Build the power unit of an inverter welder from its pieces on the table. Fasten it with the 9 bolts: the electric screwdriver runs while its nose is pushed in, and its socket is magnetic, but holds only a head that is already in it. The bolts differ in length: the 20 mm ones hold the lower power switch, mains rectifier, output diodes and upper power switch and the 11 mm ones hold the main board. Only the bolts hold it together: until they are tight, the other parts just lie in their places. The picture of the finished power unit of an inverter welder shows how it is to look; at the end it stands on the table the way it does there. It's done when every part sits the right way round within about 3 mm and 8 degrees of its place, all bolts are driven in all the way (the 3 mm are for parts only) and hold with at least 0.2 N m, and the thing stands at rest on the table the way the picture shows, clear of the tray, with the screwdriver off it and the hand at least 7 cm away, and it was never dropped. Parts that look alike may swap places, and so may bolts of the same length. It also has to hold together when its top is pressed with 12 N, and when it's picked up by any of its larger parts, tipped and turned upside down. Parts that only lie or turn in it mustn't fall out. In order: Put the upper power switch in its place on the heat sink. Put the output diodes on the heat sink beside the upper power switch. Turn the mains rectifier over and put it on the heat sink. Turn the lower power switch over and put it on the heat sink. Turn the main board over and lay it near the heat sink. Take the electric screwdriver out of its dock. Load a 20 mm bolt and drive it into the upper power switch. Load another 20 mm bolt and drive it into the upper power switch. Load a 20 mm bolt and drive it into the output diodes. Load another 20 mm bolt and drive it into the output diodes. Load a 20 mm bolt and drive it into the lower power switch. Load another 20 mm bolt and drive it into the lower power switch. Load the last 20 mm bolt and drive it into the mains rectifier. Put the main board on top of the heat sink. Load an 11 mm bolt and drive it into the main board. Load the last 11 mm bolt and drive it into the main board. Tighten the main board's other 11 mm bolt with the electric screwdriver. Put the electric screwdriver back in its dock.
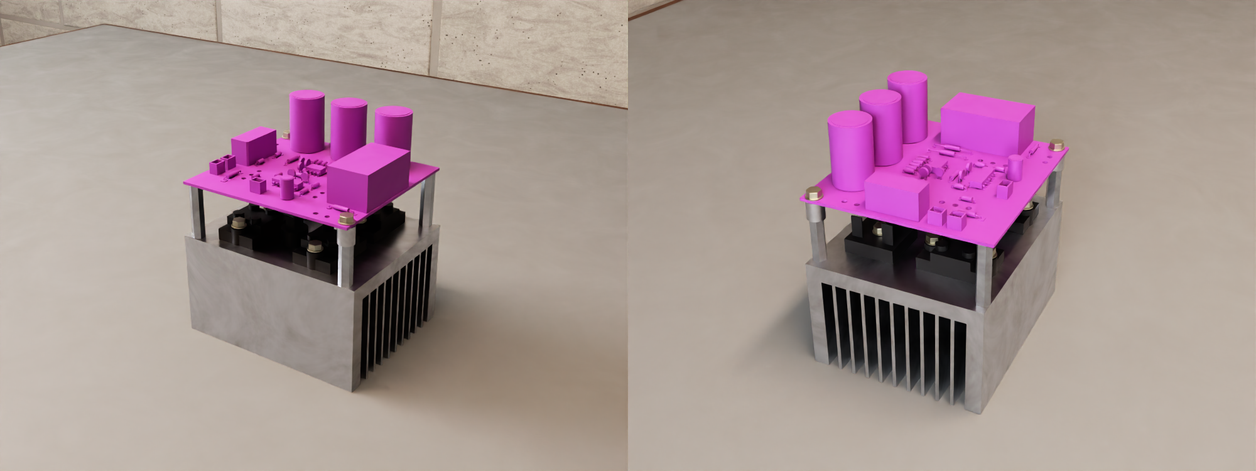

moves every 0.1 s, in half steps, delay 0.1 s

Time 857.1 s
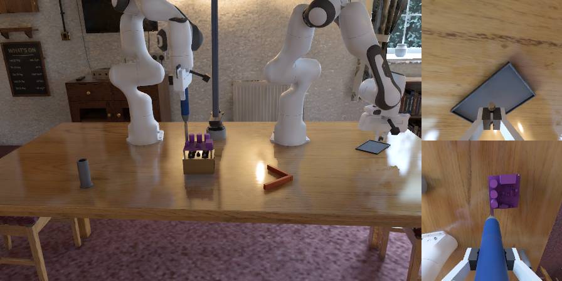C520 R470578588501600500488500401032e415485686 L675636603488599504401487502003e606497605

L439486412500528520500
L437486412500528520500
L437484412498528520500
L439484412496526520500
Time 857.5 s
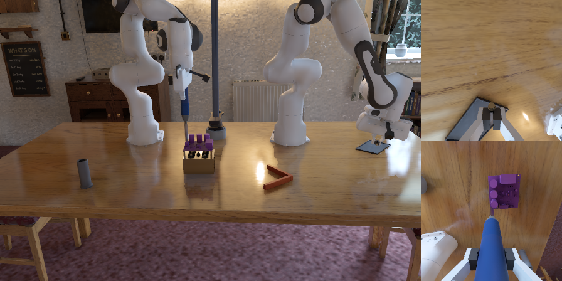C520 R470578588501600500488500401032e415485686 L662633585475596508406473522003e600495605

L441486411496526522500
L439486412494526523500
L437486414494526523500
L437486414492526523500
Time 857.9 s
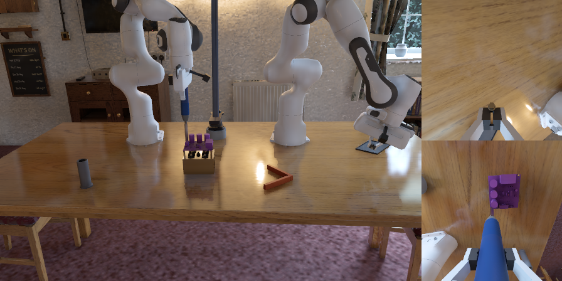C520 R470578588501600500488500401032e415485686 L649630566462592512417461540003e598497603

L435486416492526523500e487516475
L432486422490524523500
L425484433488524525500
L422484443489524527500
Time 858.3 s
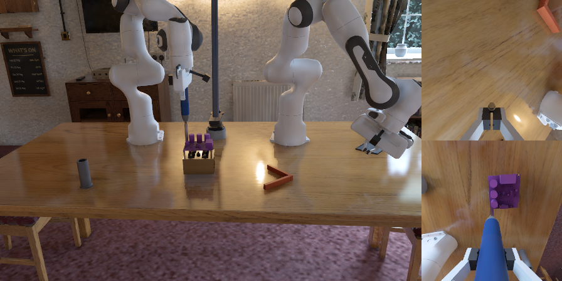C520 R470578588501600500488500401032e415485686 L634627549450585516434451557003e596500598

L419482454488524525500
L416482466486524525500
L413482476485522528500
L408484489485520528500
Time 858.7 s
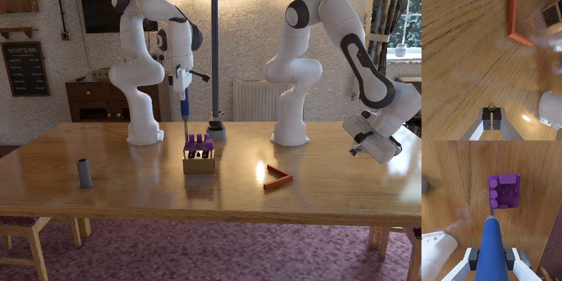C520 R470578588501600500488500401032e415485686 L617623541439577519456447572003e594500598

R500494500 L404484502485520528500
R500486500 L399482512485520528500
R500474500 L398484522484520526500
R500460500 L399482532484518526500
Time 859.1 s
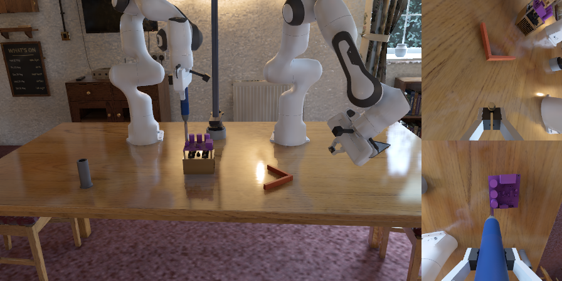C520 R470576588502600500488500401032e414485687 L596620542428566522479449583003e592497601

R504452498 L399482538484516526500
R519442492 L401482540482516526500
R539444486 L401484540482516526500
R568466477 L401484538482514526500
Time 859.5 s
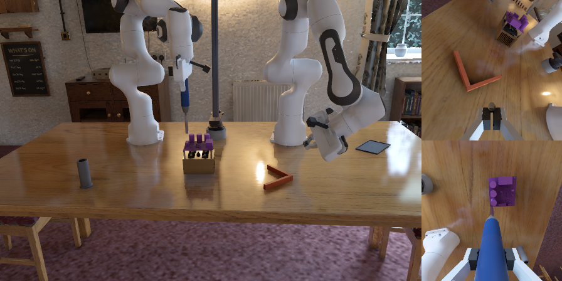C520 R473566587502600500488500401032e414485688 L575616550420555524499458591003e590493607

R588490471 L401484540482514526500
R597502468 L401486540482512526500
R597502466 L400490542482512526500
R597502468 L399496540480512526500
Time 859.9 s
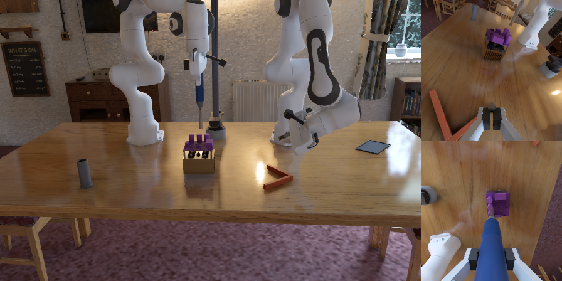C520 R491563581501600500488500401032e420484671 L553613558413543526515471595003e587492611

R597502468 L401502540480510526500
R592502471 L405510540482508526500
R584502474 L413514537482506524500
R570500479 L429514529484506520500
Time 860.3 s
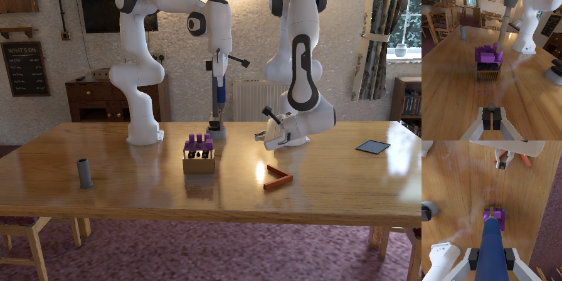C520 R510564574501600500488501401032e426486654 L533614566409530528526489596003e581493609

R555500483 L444514522489504515500
R535500486 L463510514493502511500e476512484
R521500492 L477508510497500506500
R510498497
